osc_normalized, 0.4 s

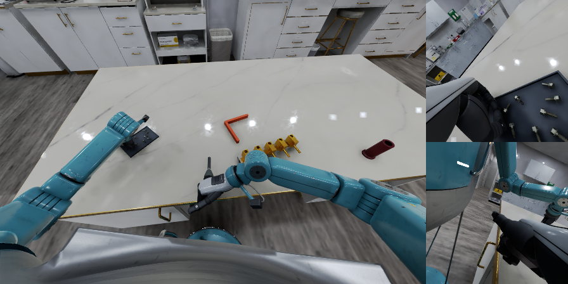R 260 41 24, -36 18 -92, 1 98 19, 0, tips 66 95 79, 21 37 75, 4 36 73. L 471 417 -3, 1 1 -100, -20 -98 -1, 0, tips 18 -40 105, 19 -54 106, 6 -45 64. Base. Camera 163 7 533, 57 6 -82, 10 -100 0

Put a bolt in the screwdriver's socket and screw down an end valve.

[0.000, 0.000, 0.000, 0.000, 0.000, 0.000, 1.00, 0.000, 0.000, 0.000, 0.000, 0.000, 0.000, 0.000, 0.000, 0.000, -0.001, -0.004, 0.115, 0.000, 0.000, 0.000, 1.00, 0.002, -0.012, 0.000, 0.006, 0.017, -0.008, 0.000, 0.001, 0.007, 0.000, 0.000, 0.000]
